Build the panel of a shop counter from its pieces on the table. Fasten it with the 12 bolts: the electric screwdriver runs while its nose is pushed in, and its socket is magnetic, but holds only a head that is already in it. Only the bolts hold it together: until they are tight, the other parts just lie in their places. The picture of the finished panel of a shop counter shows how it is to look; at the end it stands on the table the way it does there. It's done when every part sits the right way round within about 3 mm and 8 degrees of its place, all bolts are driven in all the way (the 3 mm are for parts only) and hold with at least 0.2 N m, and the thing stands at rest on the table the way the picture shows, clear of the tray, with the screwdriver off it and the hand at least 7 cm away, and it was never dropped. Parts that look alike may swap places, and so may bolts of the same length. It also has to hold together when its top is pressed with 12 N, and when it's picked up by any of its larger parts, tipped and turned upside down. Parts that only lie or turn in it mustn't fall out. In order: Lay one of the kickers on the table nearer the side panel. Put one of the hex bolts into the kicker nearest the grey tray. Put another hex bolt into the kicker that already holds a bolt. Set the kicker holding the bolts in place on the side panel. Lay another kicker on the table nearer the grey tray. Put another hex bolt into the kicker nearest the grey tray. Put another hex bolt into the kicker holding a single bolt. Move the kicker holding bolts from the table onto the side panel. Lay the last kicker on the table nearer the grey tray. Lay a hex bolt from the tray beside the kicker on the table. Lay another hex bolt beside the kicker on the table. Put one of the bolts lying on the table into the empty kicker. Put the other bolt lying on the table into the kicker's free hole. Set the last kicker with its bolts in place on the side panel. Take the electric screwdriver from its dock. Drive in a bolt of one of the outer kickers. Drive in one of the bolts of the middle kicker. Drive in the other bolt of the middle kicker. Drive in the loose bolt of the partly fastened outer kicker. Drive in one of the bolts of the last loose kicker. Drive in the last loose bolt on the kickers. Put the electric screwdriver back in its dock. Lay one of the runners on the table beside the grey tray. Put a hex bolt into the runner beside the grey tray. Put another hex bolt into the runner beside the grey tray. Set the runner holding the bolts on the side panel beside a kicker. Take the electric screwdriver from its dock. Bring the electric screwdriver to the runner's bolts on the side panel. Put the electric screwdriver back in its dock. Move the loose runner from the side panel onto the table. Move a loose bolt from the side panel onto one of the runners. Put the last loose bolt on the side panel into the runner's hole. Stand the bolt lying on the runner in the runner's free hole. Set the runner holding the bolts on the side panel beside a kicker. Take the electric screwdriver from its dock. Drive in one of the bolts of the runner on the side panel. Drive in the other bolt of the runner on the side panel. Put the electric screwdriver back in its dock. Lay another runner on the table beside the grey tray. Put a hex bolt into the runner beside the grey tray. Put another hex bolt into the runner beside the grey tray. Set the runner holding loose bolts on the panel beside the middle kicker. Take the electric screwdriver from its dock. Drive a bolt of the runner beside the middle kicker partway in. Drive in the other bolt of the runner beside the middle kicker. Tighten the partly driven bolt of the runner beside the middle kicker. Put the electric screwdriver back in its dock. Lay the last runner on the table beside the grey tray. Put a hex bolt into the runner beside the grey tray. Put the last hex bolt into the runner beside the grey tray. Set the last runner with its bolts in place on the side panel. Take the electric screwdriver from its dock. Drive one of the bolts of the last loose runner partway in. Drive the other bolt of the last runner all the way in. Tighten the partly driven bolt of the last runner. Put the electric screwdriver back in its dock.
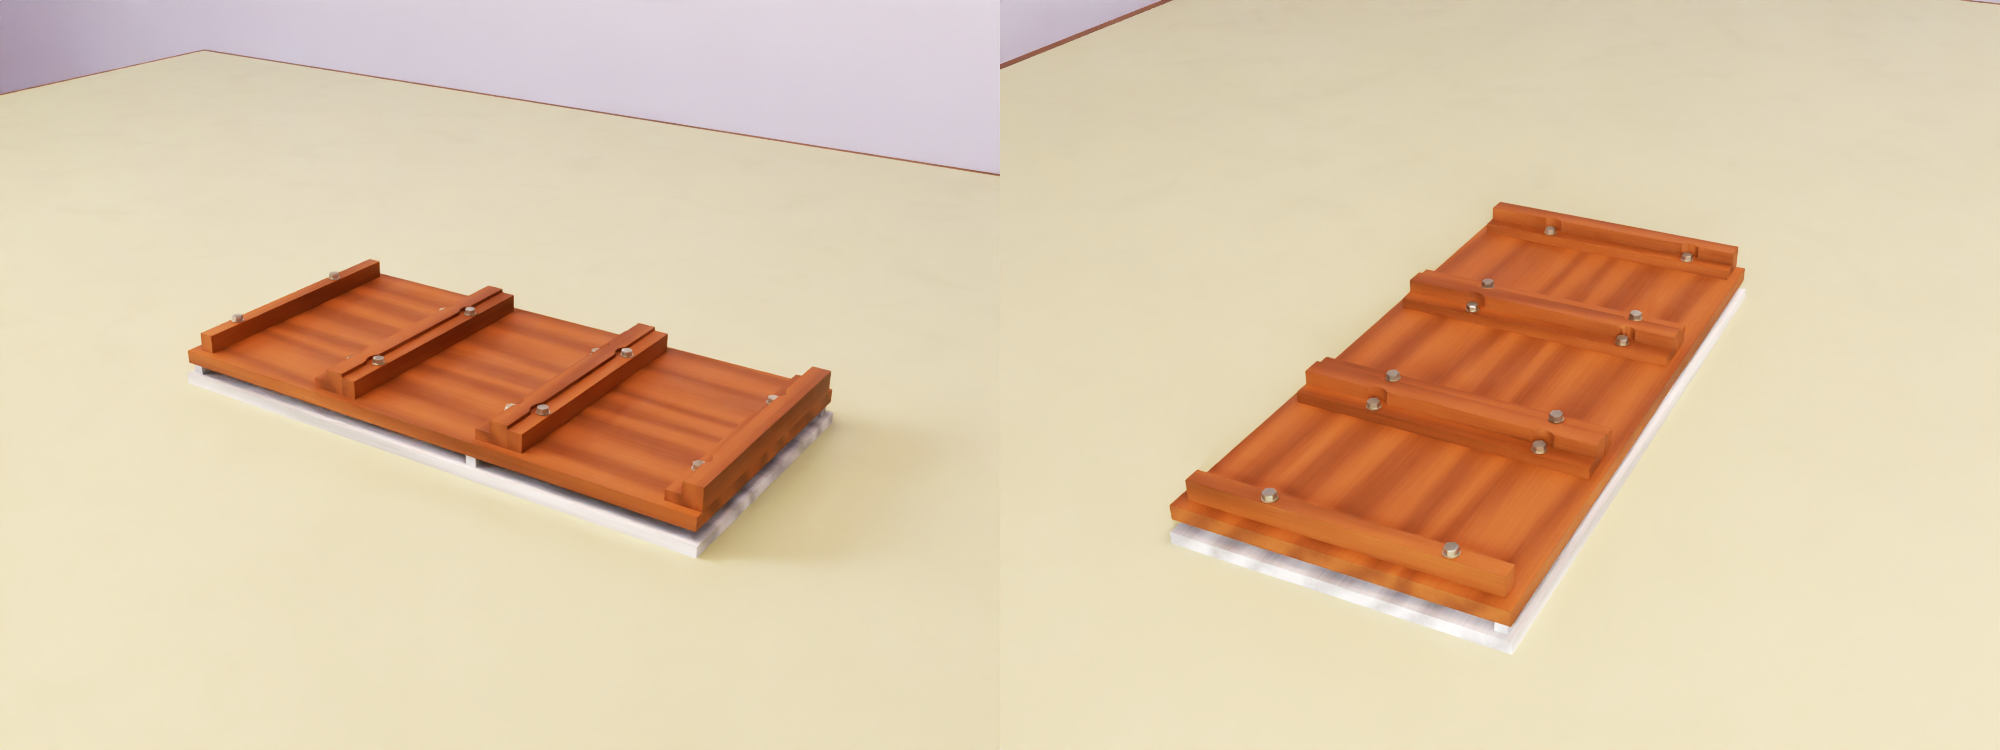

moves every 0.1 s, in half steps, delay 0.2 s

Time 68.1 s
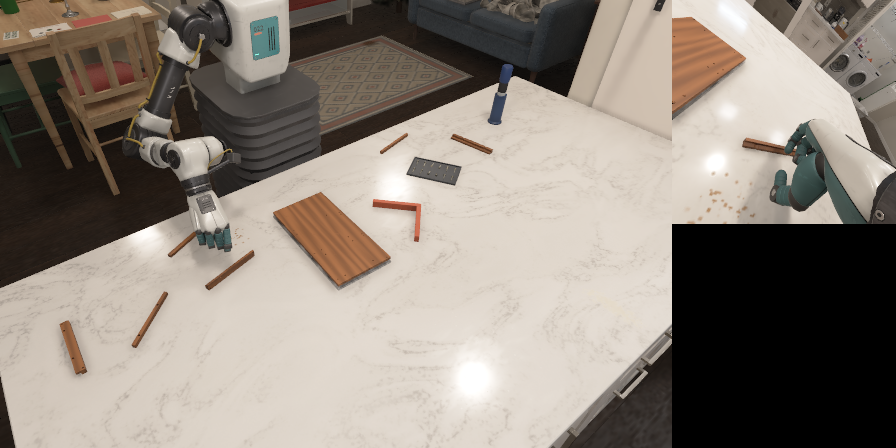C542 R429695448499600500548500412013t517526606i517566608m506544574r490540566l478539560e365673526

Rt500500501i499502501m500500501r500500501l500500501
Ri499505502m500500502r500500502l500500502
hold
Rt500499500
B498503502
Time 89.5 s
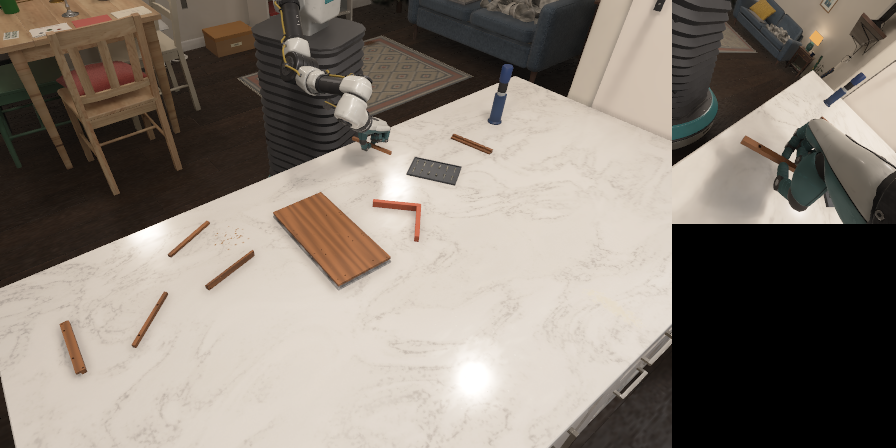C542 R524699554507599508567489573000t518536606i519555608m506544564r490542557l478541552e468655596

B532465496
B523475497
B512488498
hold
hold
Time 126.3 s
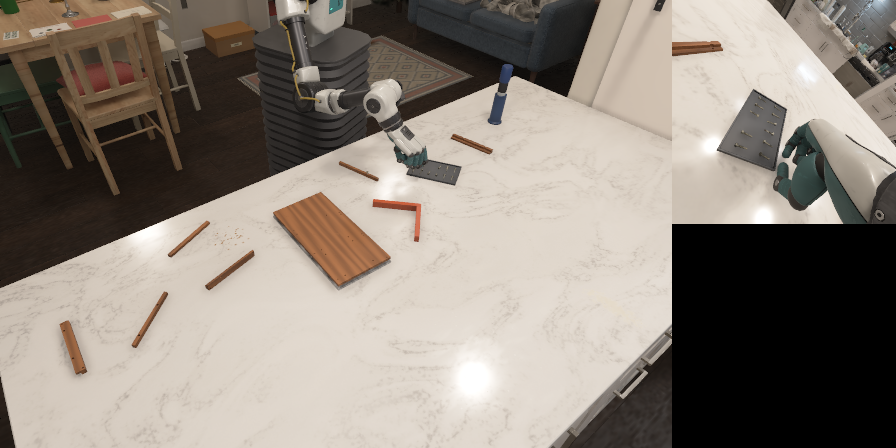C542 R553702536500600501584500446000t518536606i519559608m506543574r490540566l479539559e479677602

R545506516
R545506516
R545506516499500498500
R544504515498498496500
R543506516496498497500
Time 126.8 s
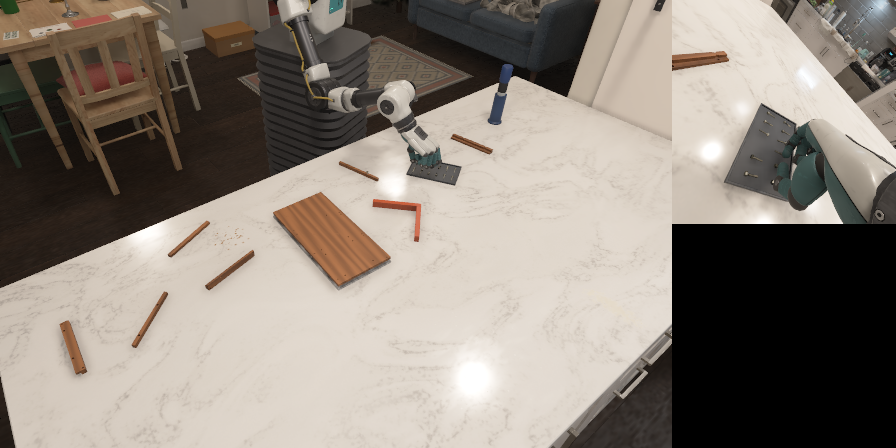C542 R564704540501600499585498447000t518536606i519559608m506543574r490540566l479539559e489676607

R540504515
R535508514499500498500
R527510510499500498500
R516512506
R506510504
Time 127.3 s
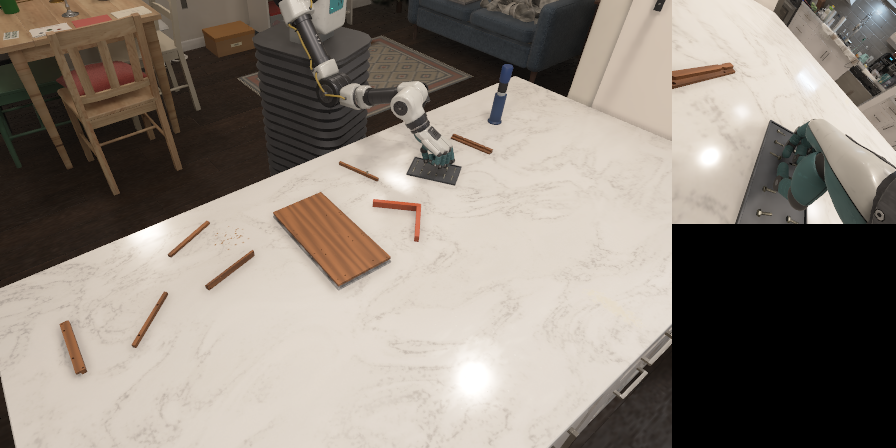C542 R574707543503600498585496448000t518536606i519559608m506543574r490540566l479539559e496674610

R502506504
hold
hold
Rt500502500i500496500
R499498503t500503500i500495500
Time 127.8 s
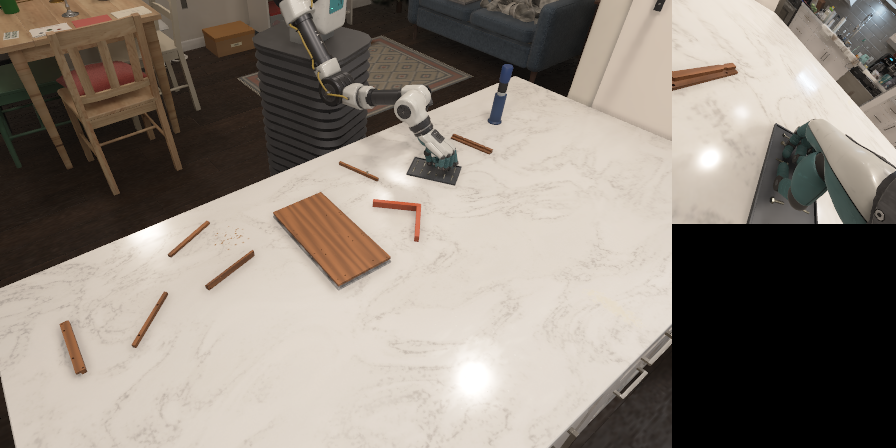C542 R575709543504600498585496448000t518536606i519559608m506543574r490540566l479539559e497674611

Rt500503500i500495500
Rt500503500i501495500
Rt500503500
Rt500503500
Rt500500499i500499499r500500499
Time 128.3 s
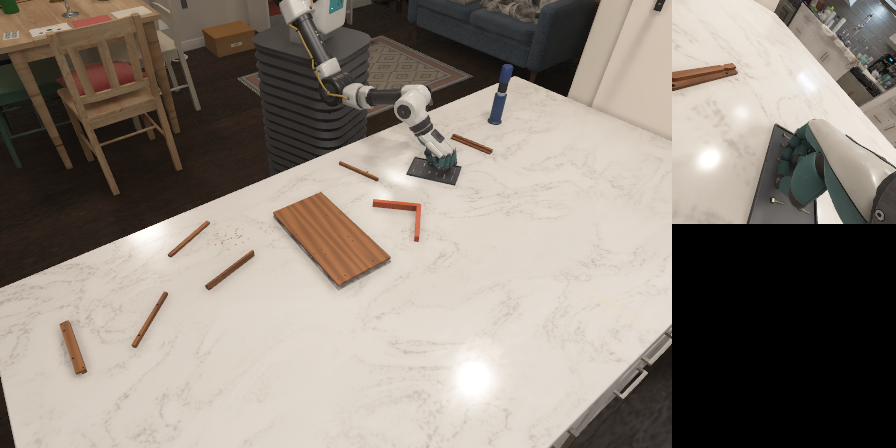C542 R575709543504600497585495448000t518539606i519552608m506543574r490540566l479539559e497674611

Rt500502498i500497498m500500498r500500497l500500498
Rm500500497
Rm500500497r500500497l500500497
Rm500500497r500500497
Rm500500497r500500497l500500498
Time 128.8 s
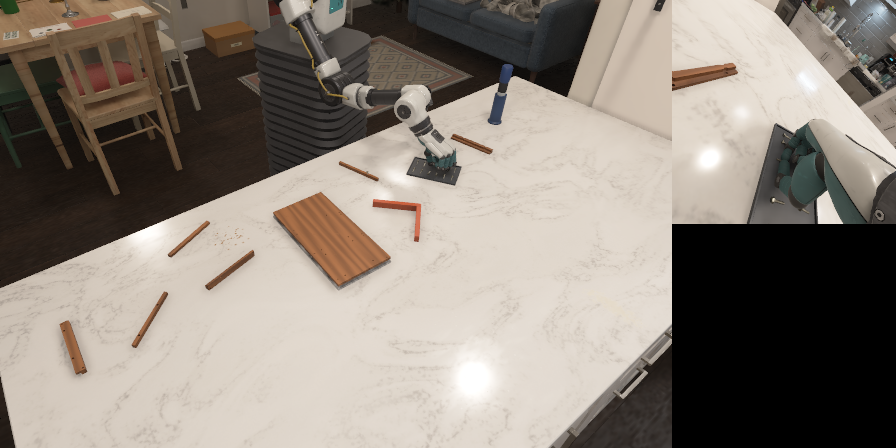C542 R575709543504600498585496448000t517539606i519552608m506543571r490540564l479539558e497674611

Rm500500497l500501498
Rr500501498
Rm500501498
Rl500501499
Rr499501499
hold
R499496503t500501499i500498499m500500501r500501500
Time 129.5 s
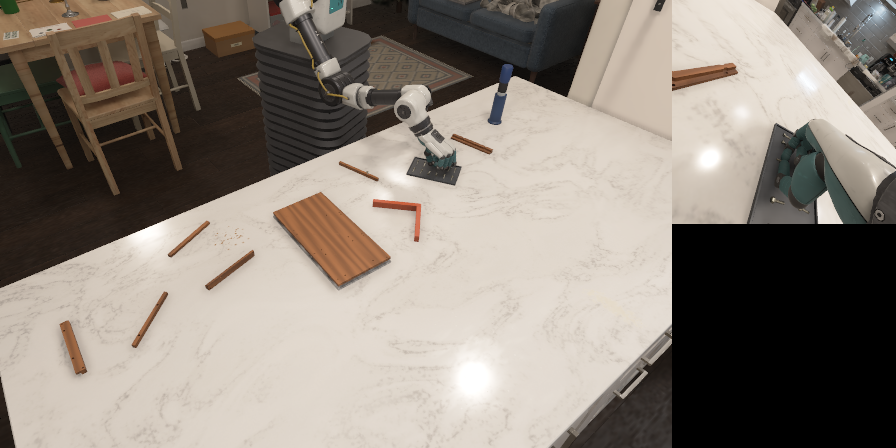C542 R575709543504600498585496448000t517539606i519552608m506544566r490541559l478541554e497674611

R497492504t500501500r500500501l501499501
R495484504i500499500m500499502r500500502l501499502
R490476502498500501500m500499502
R474470501495502504500m500500503r500500502l500500502
R453472498491502509500
R427474494486504513500m500500502r500499502
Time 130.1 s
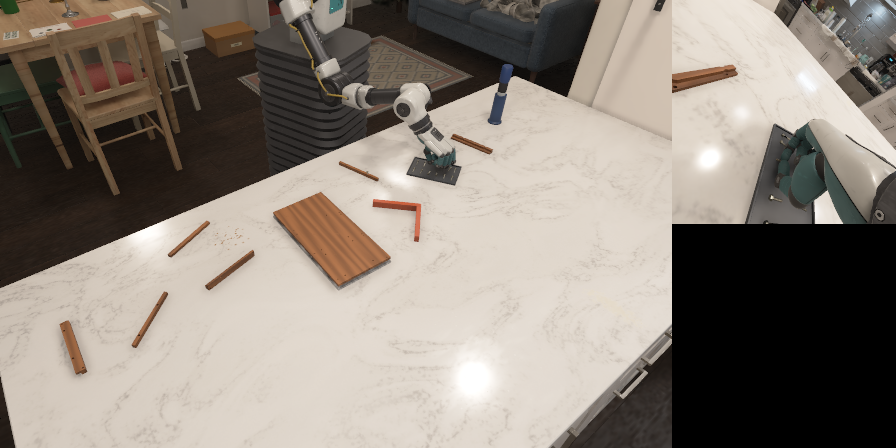C542 R573706543502600496585496448000t517539606i519552608m506543569r490541561l479540556e495675611

R407478490483504517500l500499501
R398480490484506518500m500500501
R397482488483506521500t501500500m500500501
R396482491483506521500
R396484489483506521500
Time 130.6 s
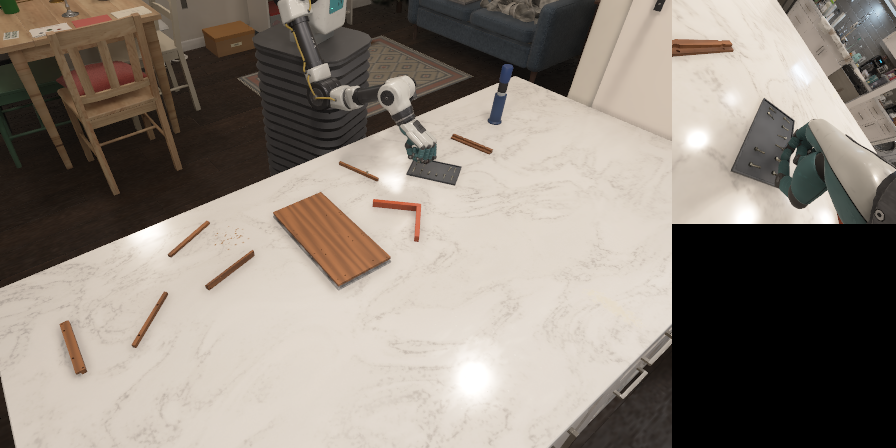C542 R553701540491598485584500445000t517539606i519552608m506543571r490540563l479539557e482681611

R391488489483506521500
R391492489483506521500r500500501
R398492490482506519500
R416490490485506516500l500500501
R440492495490504511500
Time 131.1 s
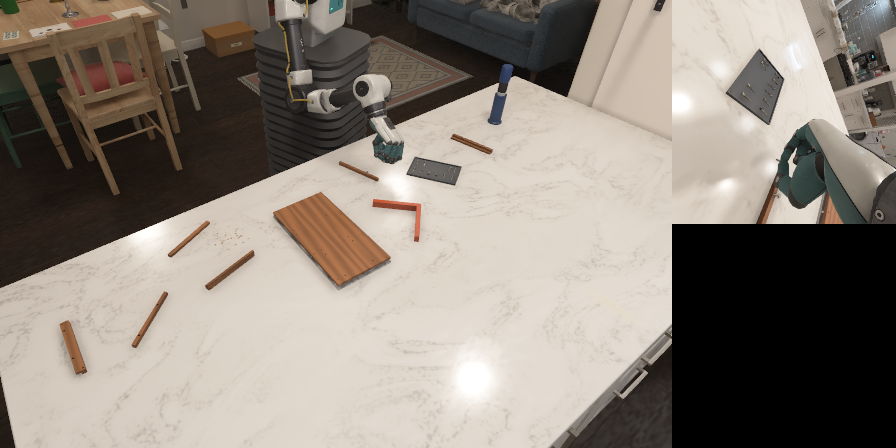C542 R526699536473592472580505441000t518539606i519552608m506543571r490540564l479539557e461683610

R465494496494502507500t499501500
R485496500m500500501
R496496502499502503500
R499496503
hold
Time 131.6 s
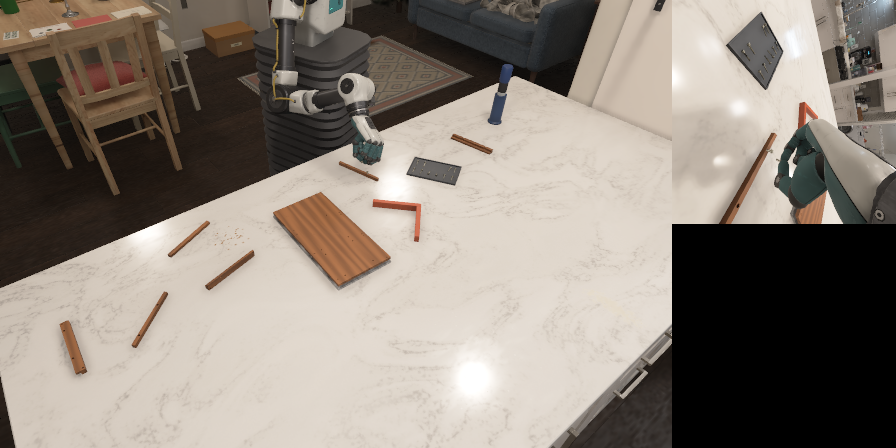C542 R515698535467588467578506438000t517539606i519552608m506543572r490540564l478539558e453682609

hold
hold
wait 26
R498498505496498502500
R493500510494498505500
R488504517487498510500
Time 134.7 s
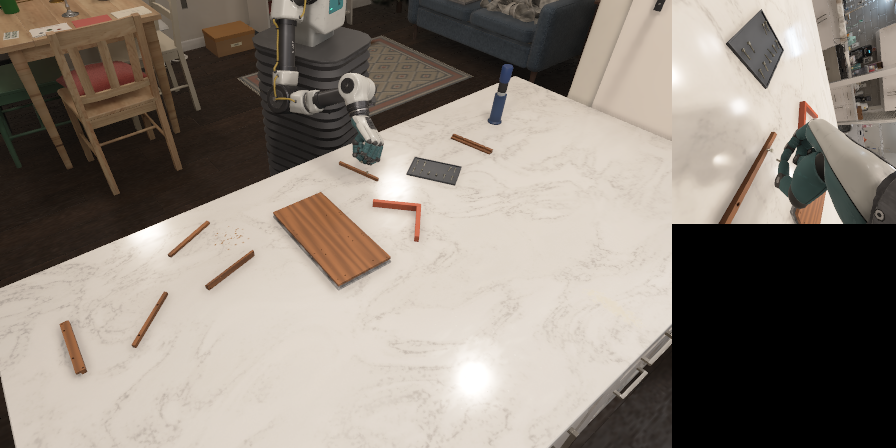C542 R515698535465587466578507438000t517539606i519552608m506543572r490540564l478539558e454682609

R481506522478498515500
R477512526474498519500
R473514528469498523500
R471514529468498526500
R472512531468498526500
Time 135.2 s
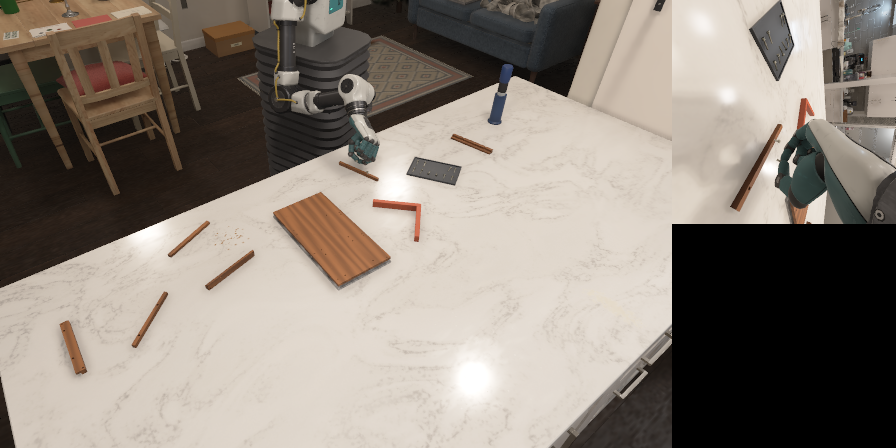C542 R510700539456575451578506438000t517539606i519552608m506543572r490540564l478539558e454687622

R473512528471498522500t501500499
R476512524474498521500
R482506517481498516500
R488502512487498510500t500501500
R496498506494498505500
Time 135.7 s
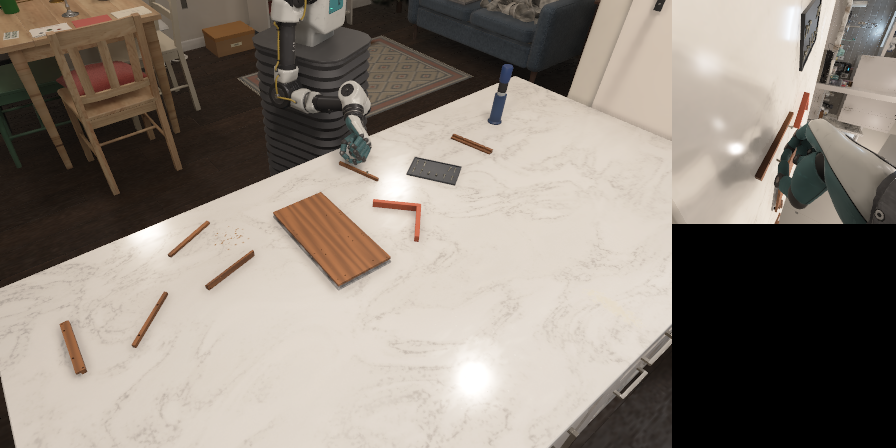C542 R503702544445552435578506438000t518539606i519552608m506543572r490540564l478539558e451690637

R499498503
R501498502498500501500
hold
hold
hold
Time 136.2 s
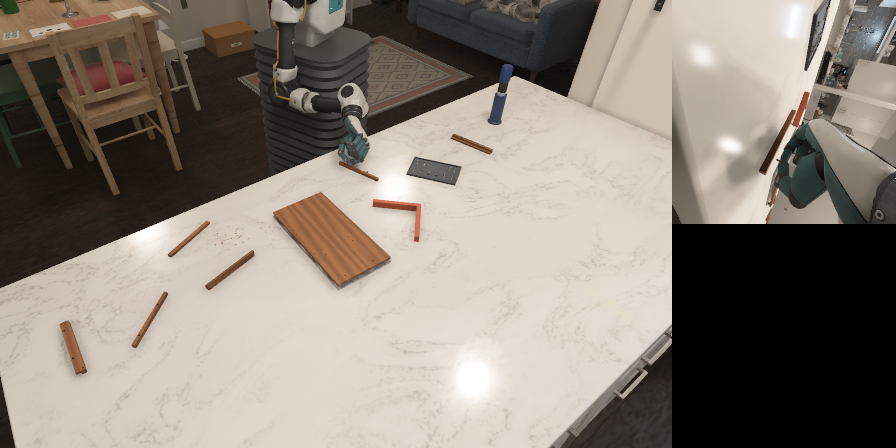C542 R503703544444549433579506438000t518539606i519552608m506543572r490540564l478539558e450690639

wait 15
R499498503
R499502503
hold
R502502504
R502500504
R502500504
R500498500
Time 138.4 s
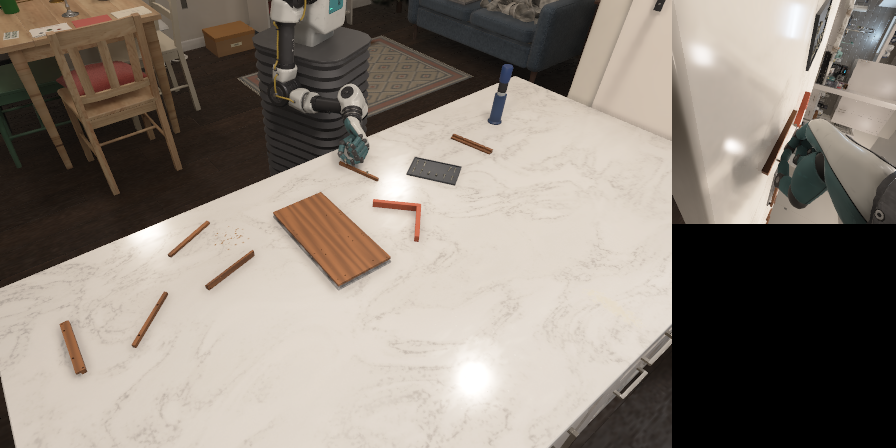C542 R503703545444549433579506439000t518539606i519552608m506543572r490540564l478539558e450690639

R498500496
hold
hold
R502496504
R503496505
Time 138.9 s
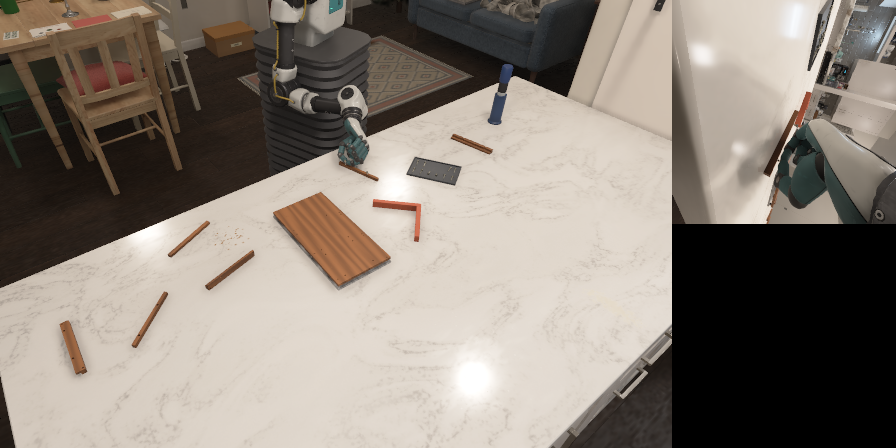C542 R502704544444549433579506438000t518539606i519552608m506543572r490540564l478539558e450690638

R503498505
R499500503
hold
hold
R501498502
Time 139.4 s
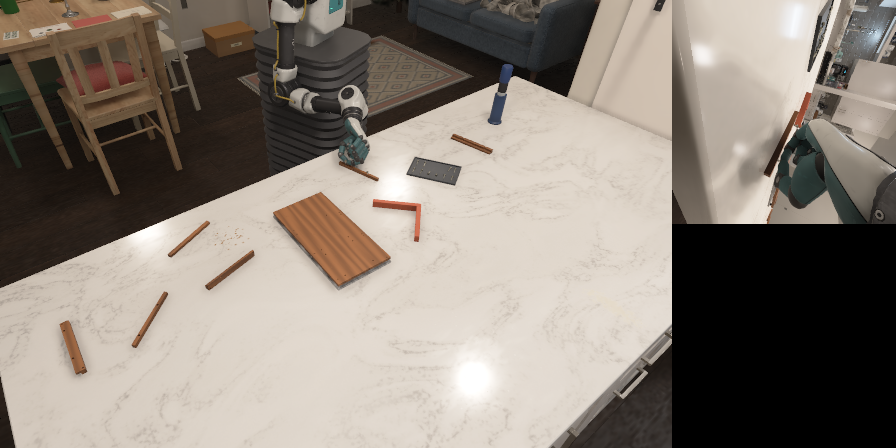C542 R503704545444549433579506438000t518539606i519552608m506543572r490540564l478539558e450690639

hold
hold
hold
hold
hold
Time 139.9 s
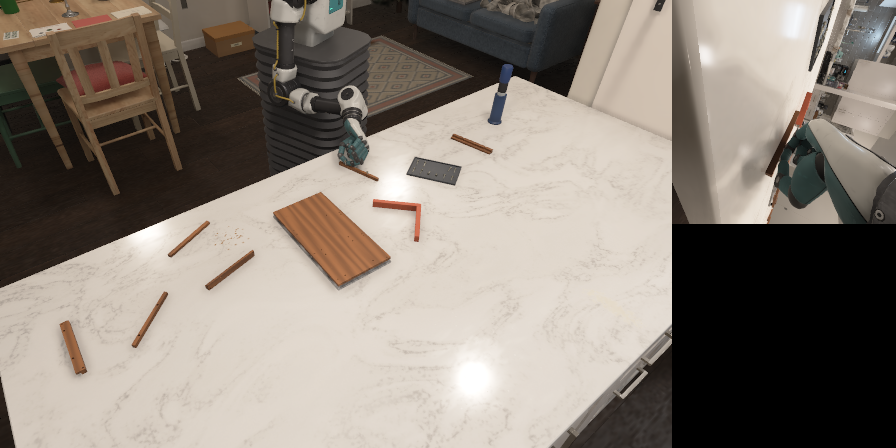C542 R502705544444549433579506438000t518539606i519552608m506543572r490540564l478539558e450690639

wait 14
Ri500499500
Rt500499500i500501500
Rt500496500i500504500
Rt500494500i499506500
Rt500497500i499506500m500500501r500500501l500500501
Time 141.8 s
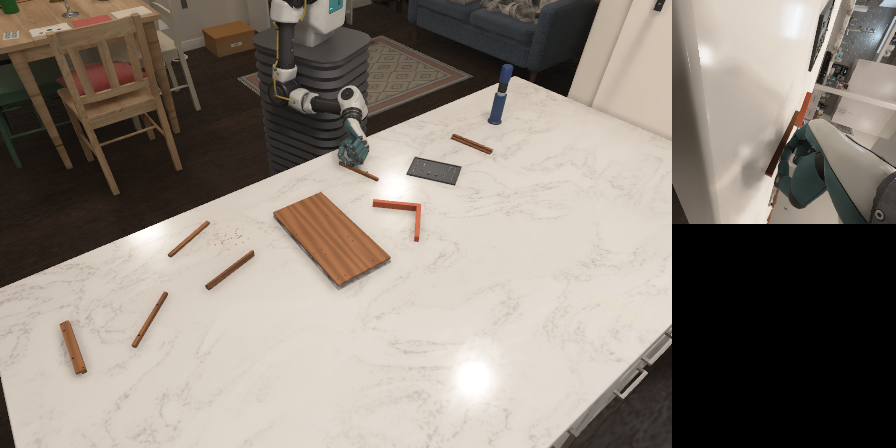C542 R502705544444549433579506438000t518539606i519552608m506543572r490540564l478539558e450690639

hold
Rm500500502r500500501
R501496502r500500501
R502494504
R503492505
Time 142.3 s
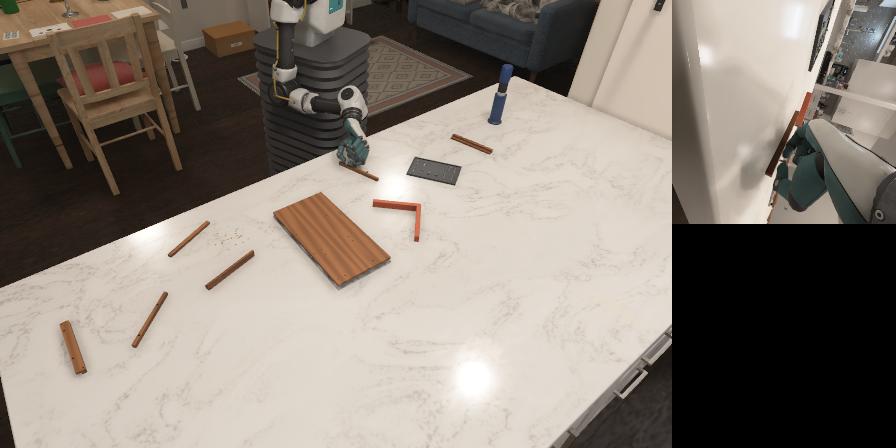C542 R502705544444549433579506438001t518535606i518559608m507543574r490540565l478539559e450690639

R504484509
R507476510500502500500t499493500i499507500
R508470507501506497500
R511468504501510493500t500494500
R514472496500516487500
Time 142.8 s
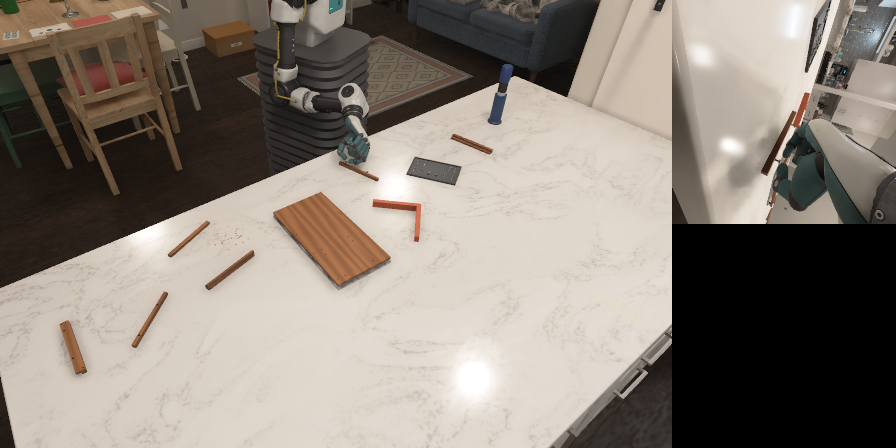C542 R503702546444550434578506438006t517531606i518563608m507543574r490540566l478539559e453690640

R515478489501522482500
R517486483501528478500
R518492481502530475500
R518494481502532475500
R518494481502532475500
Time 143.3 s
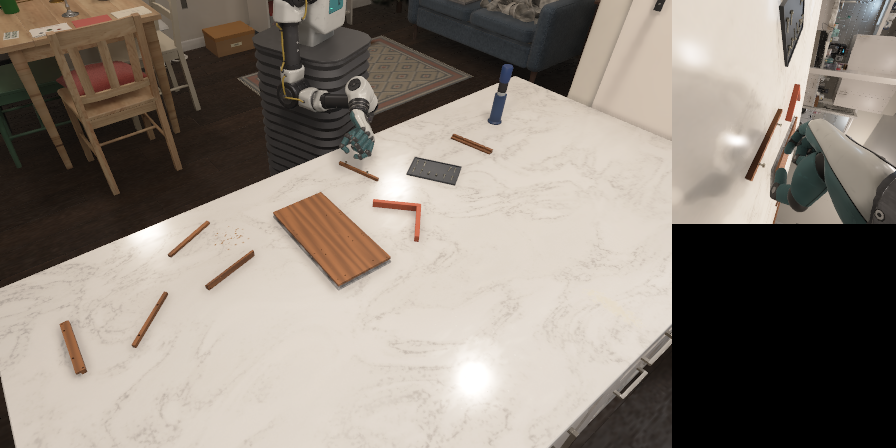C542 R507697543441560446564495424012t518528606i517566608m507543574r490540566l478539559e461690635

R518494483502532475500
R518496483501532473500
R518496481501532473500
R515496480502532475500
R513494481502532475500
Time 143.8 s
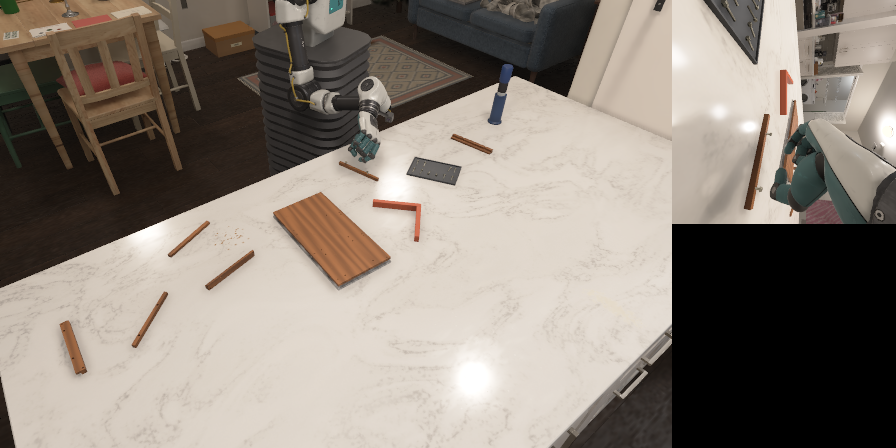C542 R511698539442572462541485410012t518528606i517566608m507543574r490540566l478539559e471688627

R513492481502534475500
R514492482502532475500
R515492484501532473500
R513494485501532473500
R515494484502532475500
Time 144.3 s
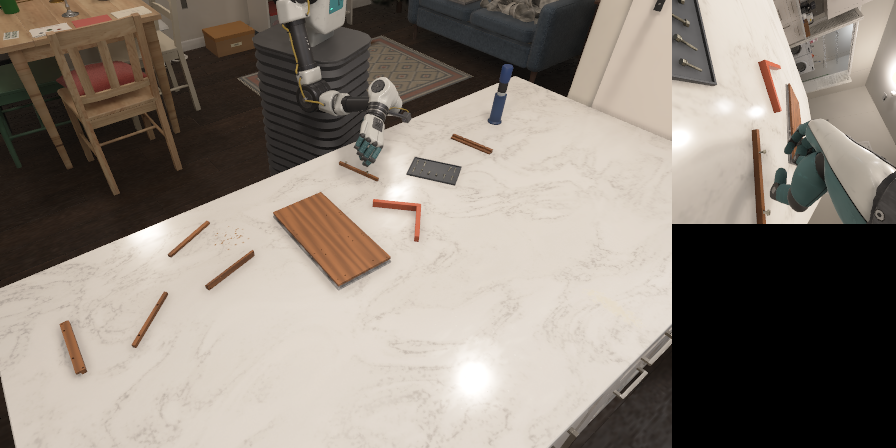C542 R515697535451584478511481402012t518528606i517566608m507543574r490540566l478539559e479684619

R512496483502532475500
R512496483502532475500
R511496486502532475500
R511494486502532475500
R511496486500532476500
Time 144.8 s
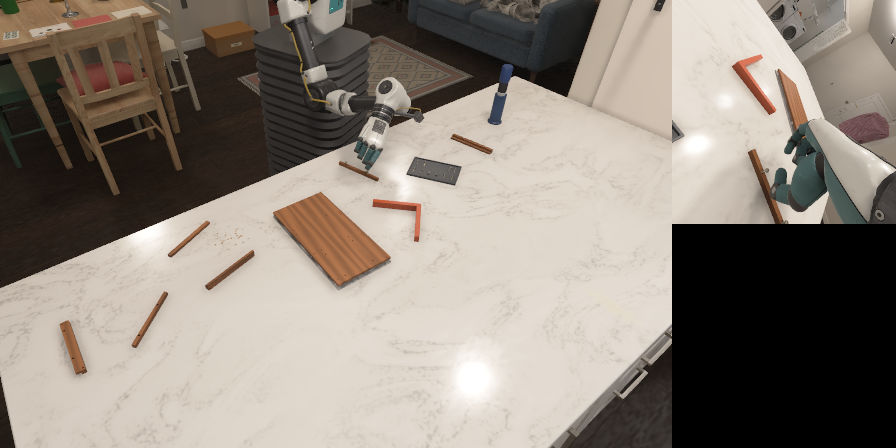C542 R520698531469595492477484404012t518528606i517566608m507543574r490540566l478539559e485680611

R513496485499532474500
R513496485501532473500
R511494486502530475500
R511494486501528478500
R510496489501524479500
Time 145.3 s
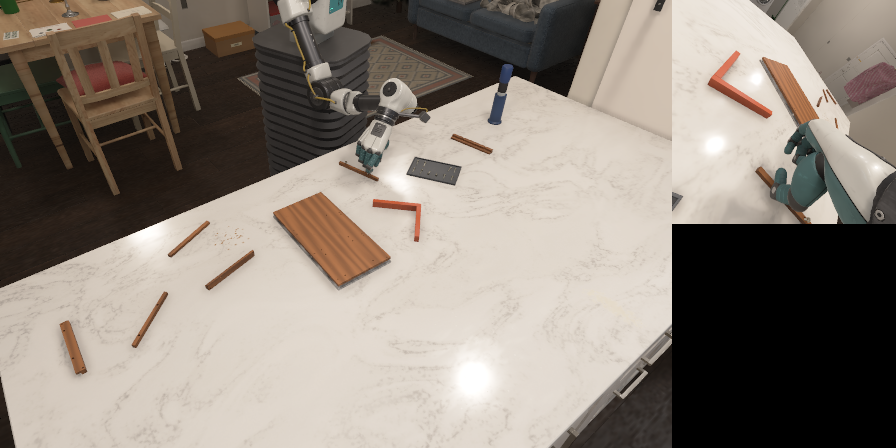C542 R523698527489599499449493414012t518528606i517566608m507543574r490540566l478539559e488675605

R507496492500518487500
R503494496500512491500
hold
hold
hold
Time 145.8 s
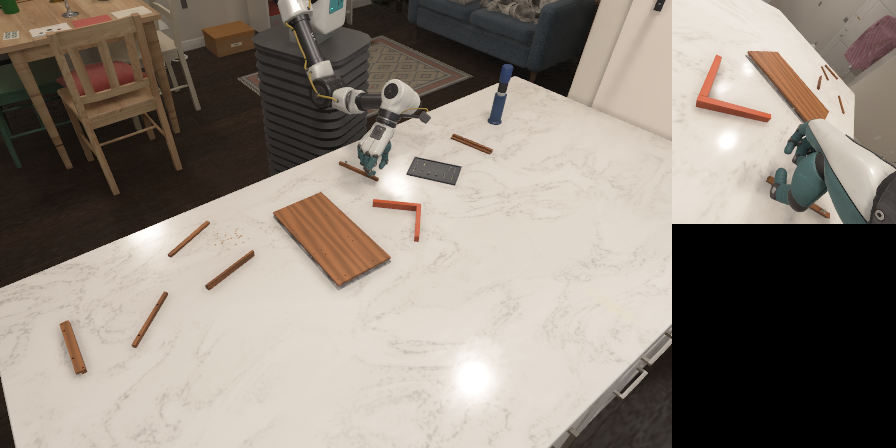C542 R526698525500600500437500422012t518528606i517566608m507543574r490540566l478539559e490673602

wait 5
B497501500
B487504500
B472509500
B459514500
B450518500
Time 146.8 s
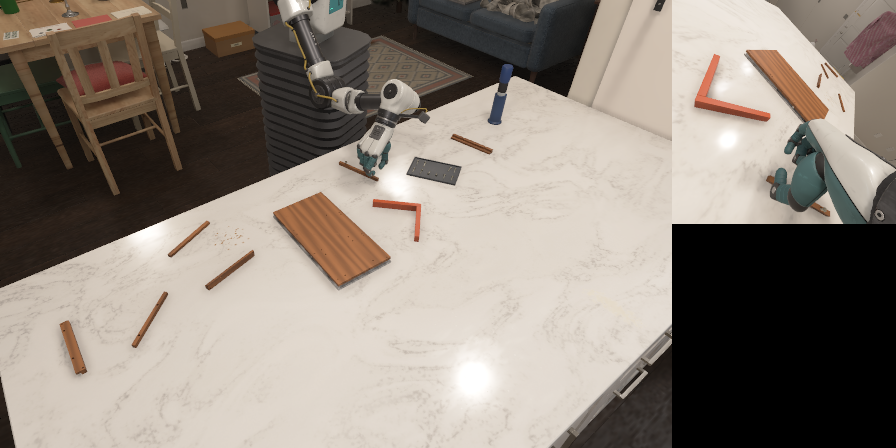C542 R524699527499600501437500422012t518528606i517566608m507543574r490540566l478539559e486673607

B446519500
B448518500
B456515500
B468511499
B484506499
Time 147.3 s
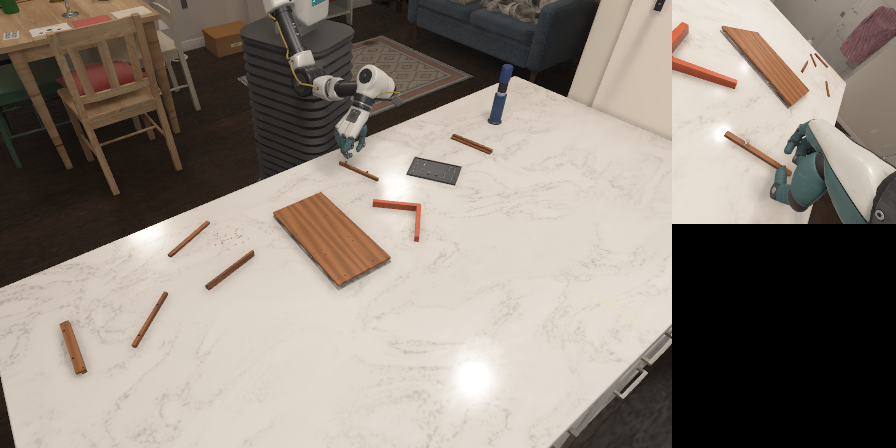C542 R506697550500600500437500422012t518528606i517566608m507543574r490540566l478539559e470673629

hold
hold
hold
R498494505
hold
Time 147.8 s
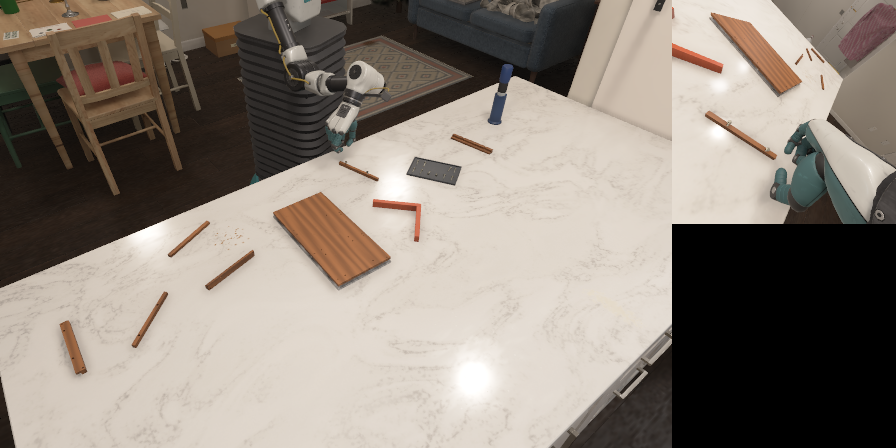C542 R503698554500600500437500422012t518528606i517566608m507543574r490540566l478539559e467673632

hold
hold
hold
hold
hold
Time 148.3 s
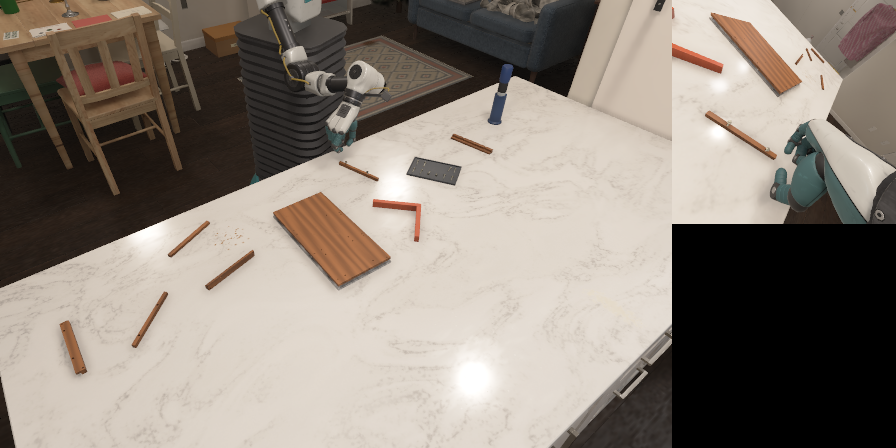C542 R503698554500600500437500422012t518528606i517566608m507543574r490540566l478539559e467673632

hold
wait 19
Rt500504500i501496500
R503500496t500502500i501497499m500500499
R510506489498502501500t500504499i501496498m500500497r500500497l501500498
R520514473495504503500t500503498i500497498
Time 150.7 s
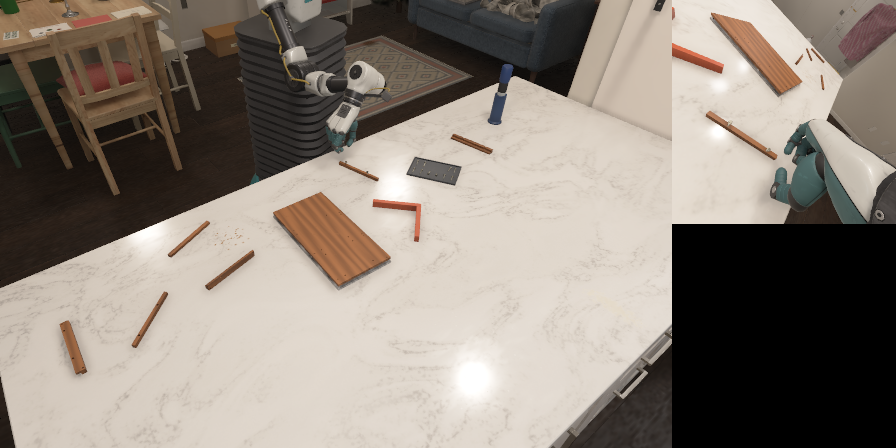C542 R503698554500600500437500422008t518530606i518564608m507543574r490540566l478539559e467673632

R531520461494504505500t500503499m500500497r500500497l501501497
R533526452492504506500i500498500m500500497r500500497
R534528449492504506500t500499501i500502501m500500502r500500502l500500502
R526528457493504503500t500498501m500500502r500500502l500500502
R518524472m500501503r500501503
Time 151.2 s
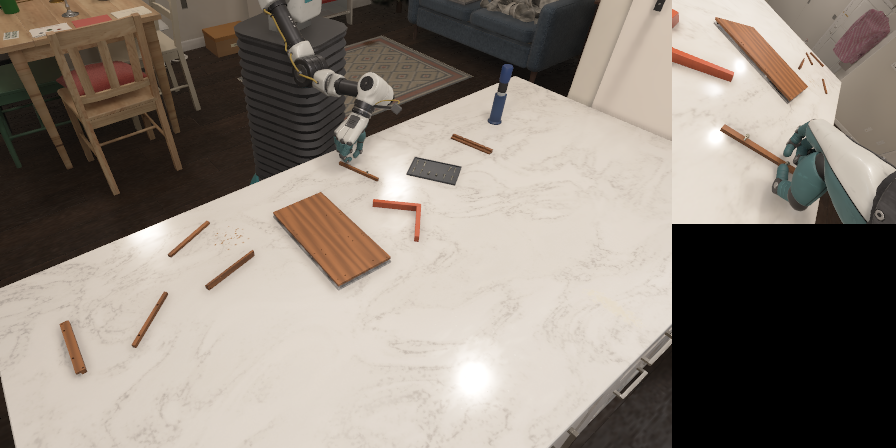C542 R509704544496600496435494425004t518533605i518561607m507543570r490540562l479540556e477664628

R508518488496502500500m500501502r500500502l500500502
R503512496
R502506499
R501502502
hold
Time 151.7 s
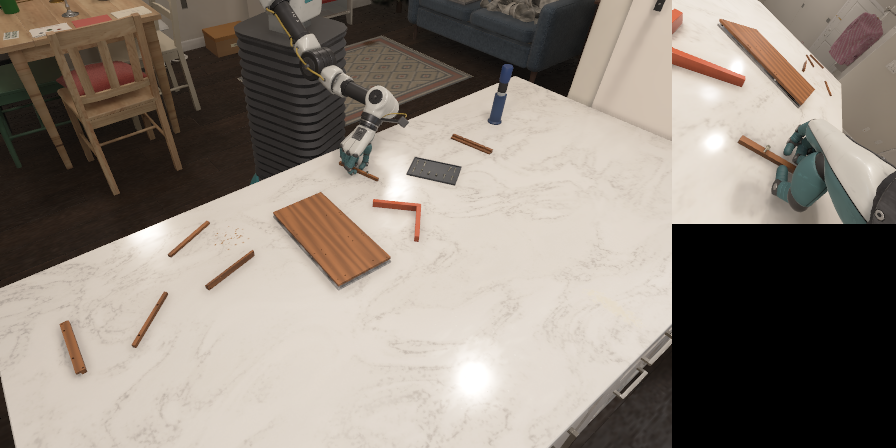C542 R512709539495600493433492426007t518531606i518563607m507544574r490540566l479540560e481659626

hold
R499498503t500505500i500496500
hold
Ri500496500
Ri500496500
Ri501496501
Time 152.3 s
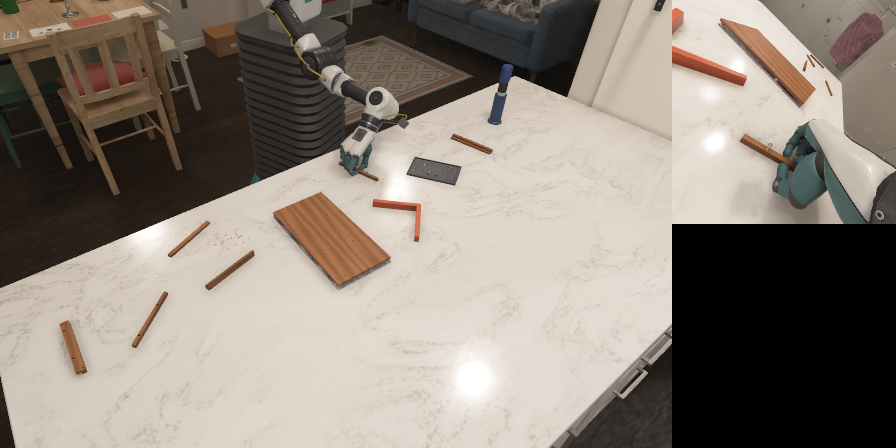C542 R512710539495600493434492426001t518536606i518559607m507544574r490540566l479540560e481659626

Rt500499500i501495500
Rt500498500i500499499
Rt500501499i500498498m500500498r500500498l500500498
Rt500502499m500500497r500500497
Rt500504499i500497499m500500497l501500497
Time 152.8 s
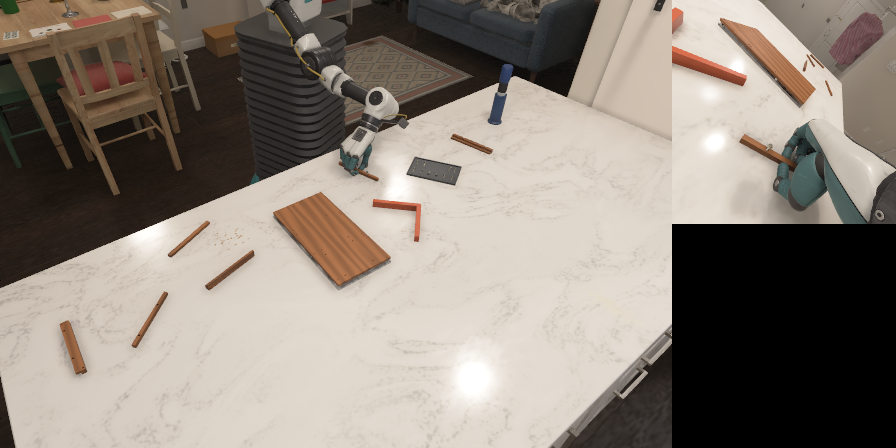C542 R512710539495600493434492426000t518535606i519556607m507544573r490540566l479540559e481659626

Rm500500497r500500497
Rm500500497r500500497l500500498
Rm500500497l500500498
Ri501497499m500500497r500500497l500500498
Rm500500497l500501498
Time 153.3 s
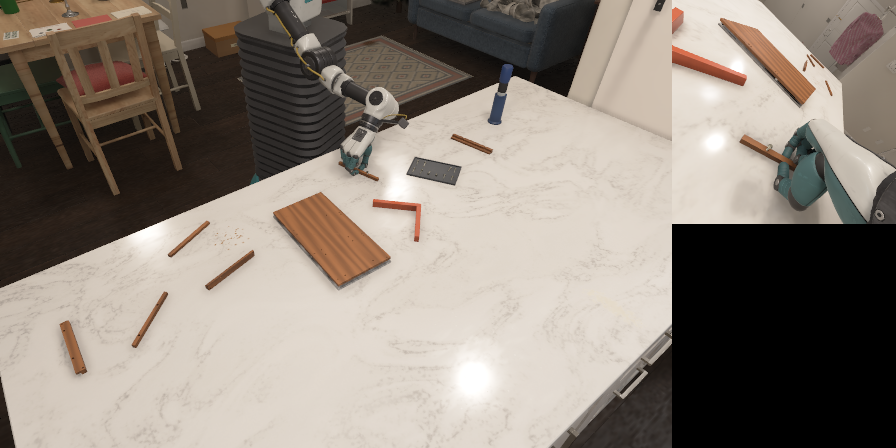C542 R512710539495600493434492426000t517536606i519556607m507544568r490540561l479540556e481659626

Rm500500497r500501498l500501498
Rt501504499l500501498
Rr500501499
Rr500501499
R499494503t501503499i500496498
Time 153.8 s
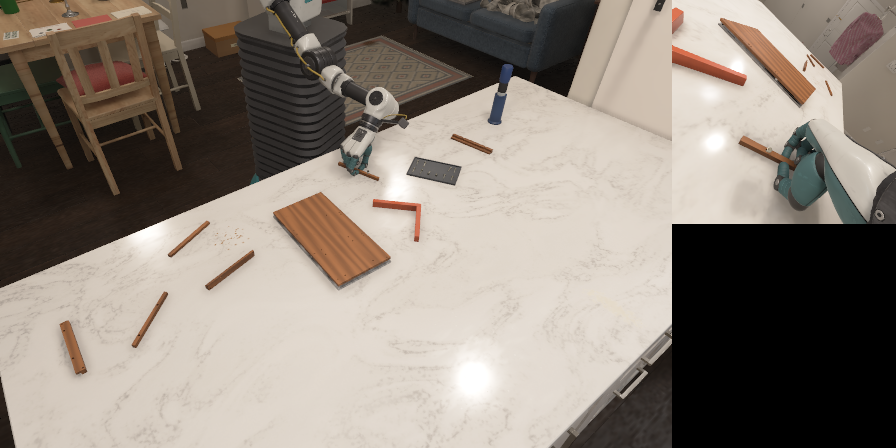C542 R512710539495600493434492426000t518536606i519556608m507544565r490541558l479541553e481659626

Rr499501499
R497490504
R497482504
R497474504
R499470503
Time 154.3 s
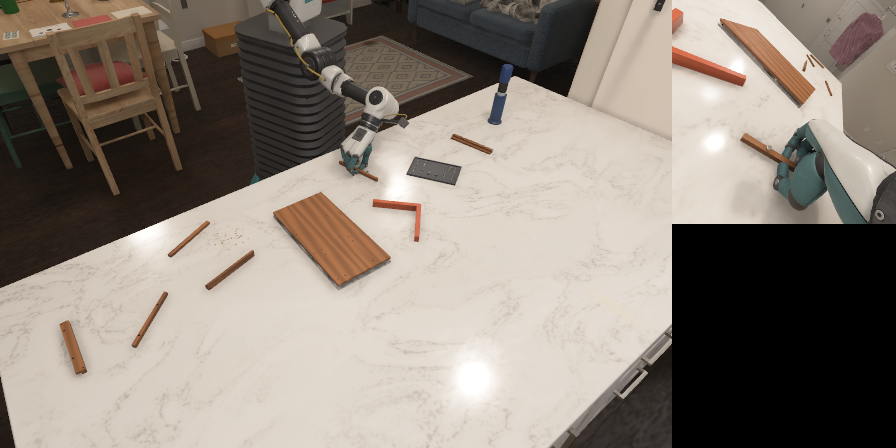C542 R512709539495600493434492426000t518536606i519555608m507544564r490542557l478541552e481659626

R499470503t500504498
R499474503
R497482504
R498490505
hold
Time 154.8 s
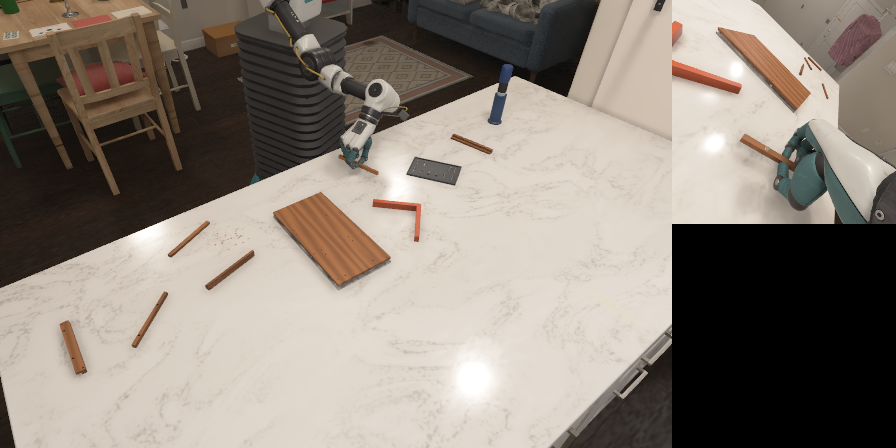C542 R512703540495600493434492426000t518536606i519555608m507544564r490542557l478541552e480660626

hold
hold
hold
hold
hold
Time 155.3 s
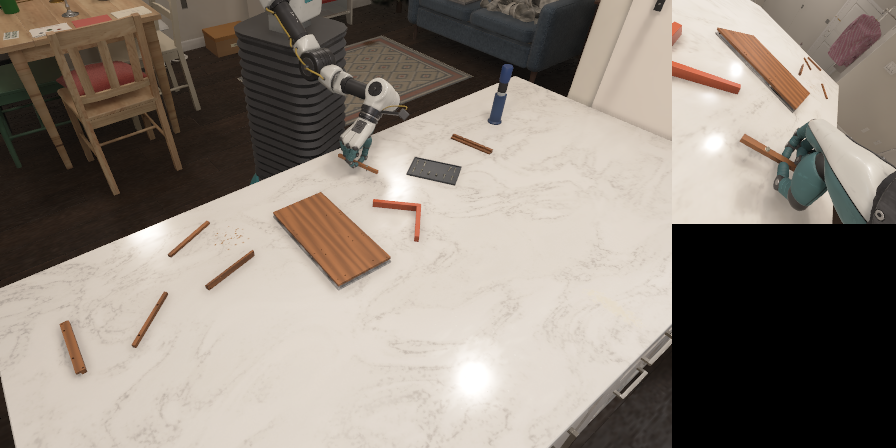C542 R512703540495600493434492426000t518536606i519555608m507544564r490542557l478541552e480660626

hold
hold
Rt501504498
hold
hold
hold
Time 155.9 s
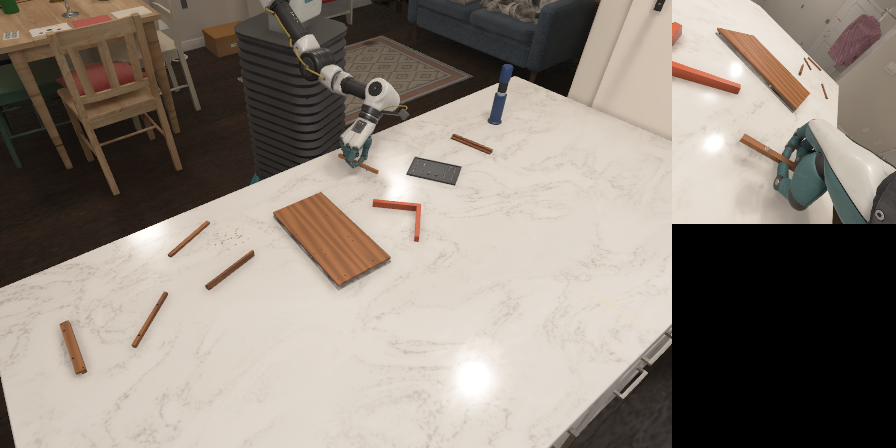C542 R512703540495600493434492426000t518536606i519555608m507544564r490542557l478541552e480660626

hold
hold
hold
hold
hold
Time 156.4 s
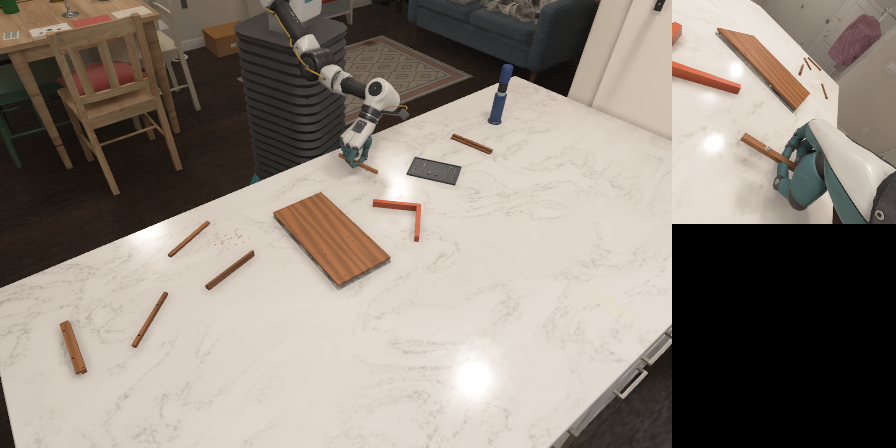C542 R512703540495600493434492426000t518536606i519555608m507544564r490542557l478541552e480660626

hold
hold
hold
hold
hold
